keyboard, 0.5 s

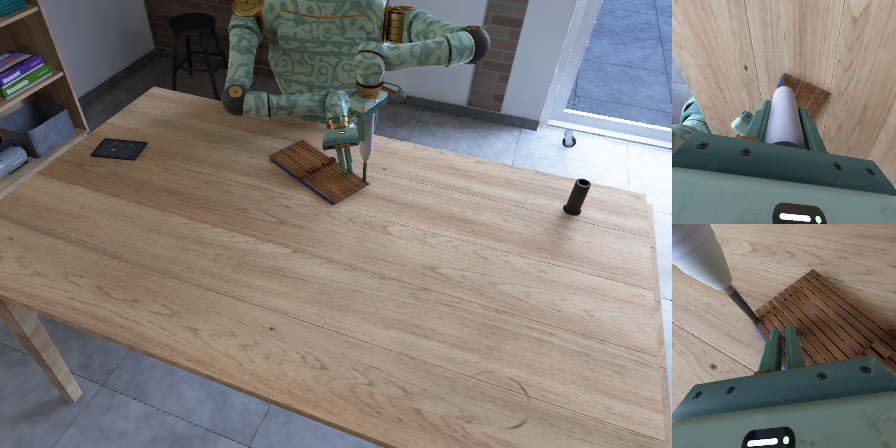R 38 919 1227, 19 64 -75, -97 0 -25, 9. L 88 769 1193, 0 100 1, -61 1 -79, 36. Base. Camera 948, 0 68 73, 100 -1 0

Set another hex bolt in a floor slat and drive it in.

R> f4 L> r9 s1 x10
